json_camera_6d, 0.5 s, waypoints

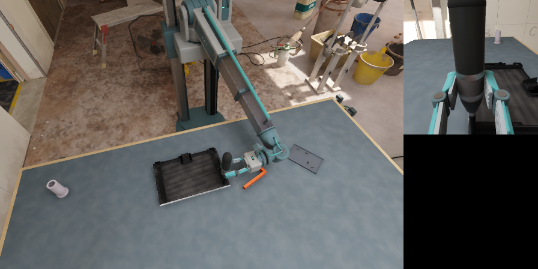R 96 139 860, -95 27 -16, -31 -75 59, 34. Base. Camera 909, -3 -61 -79
{"arm": {"position": [0.096, 0.139, 0.860], "rotation": [-0.044, -0.605, -0.795, -0.312, -0.748, 0.586], "gripper": 0.034}, "base": [0.000, 0.000, 0.000]}

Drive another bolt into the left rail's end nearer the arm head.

{"arm": {"position": [0.096, 0.130, 0.849], "rotation": [-0.043, -0.606, -0.794, -0.312, -0.747, 0.587], "gripper": 0.000}, "base": [0.000, 0.000, 0.000]}
